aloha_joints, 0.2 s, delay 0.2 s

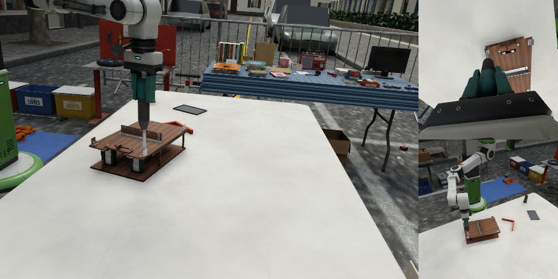R joints 77 78 -88 58 -101 86 89, 769 -423 1018, 0 0 -100, -95 31 0, 32. Torso joints 546. Base. Camera 1051 -1331 1266, -9 93 -36, 99 13 7
[1.342, 1.366, -1.531, 1.016, -1.764, 1.495, 1.559, 0.34, 0.546, 0.000, 0.000, 0.000]

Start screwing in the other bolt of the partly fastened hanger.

[1.344, 1.370, -1.529, 1.021, -1.762, 1.498, 1.562, 0.00, 0.546, 0.000, 0.000, 0.000]
